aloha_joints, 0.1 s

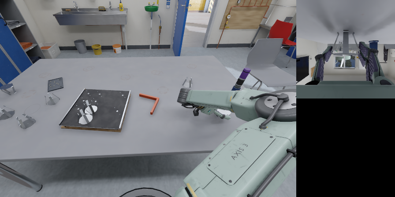R joints 65 111 -122 102 -127 94 -48, 684 -421 49, -1 -90 -44, 100 -1 0, 73. Torso joints 581. Base. Camera 239 -4 557, 74 -3 -67, -4 -100 0
[1.138, 1.935, -2.135, 1.776, -2.217, 1.648, -0.846, 0.61, 0.581, 0.000, 0.000, 0.000]

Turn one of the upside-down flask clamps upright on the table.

[1.165, 1.935, -2.087, 1.783, -2.205, 1.654, -0.879, 0.54, 0.580, 0.000, 0.000, 0.000]
